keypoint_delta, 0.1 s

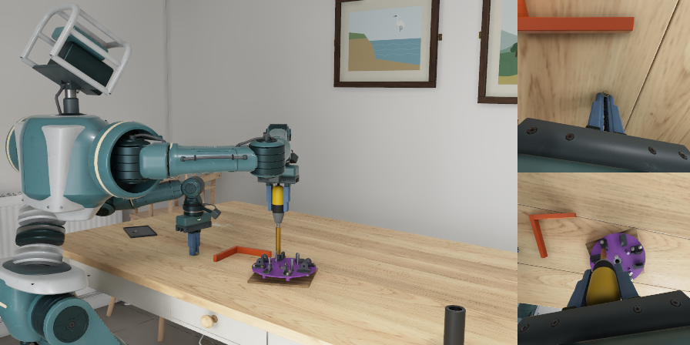R 57 354 1741, 0 100 1, 95 0 -33, 36. L -205 530 1897, 0 100 1, -68 0 -73, 4. Base. Camera 543, 0 14 99, 100 0 0

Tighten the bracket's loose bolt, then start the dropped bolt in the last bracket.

R500503500534500488466500512 L500500500503500503497500496 B500500500
